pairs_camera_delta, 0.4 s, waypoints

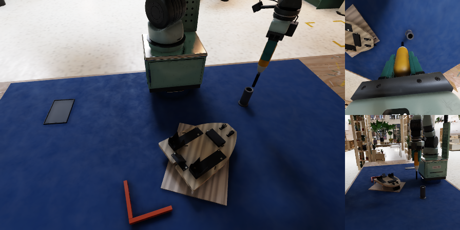R 336 -216 647, -1 66 75, 52 -63 57, 35. Camera 633, 2 -66 -75

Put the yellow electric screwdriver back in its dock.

position x=+16 y=-10 z=+51 rotation rx=+0.5 ry=-9.0 rz=-10.3 grip=-34
